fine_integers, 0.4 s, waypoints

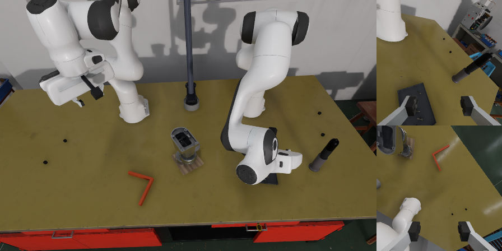R 442 -337 462, 0 0 -100, 71 -71 0, 56. L 498 339 189, -61 66 -45, 54 75 38, 64. Camera 969 -6 884, -67 -2 -74, 2 100 -4
44156,-33721,46230,29023,12003,34,5649,49818,33902,18911,-4056,-20874,-7800,6388

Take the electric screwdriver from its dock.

44155,-33727,46233,29030,12003,28,5649,51881,47023,14941,-6039,-16350,-7077,6388
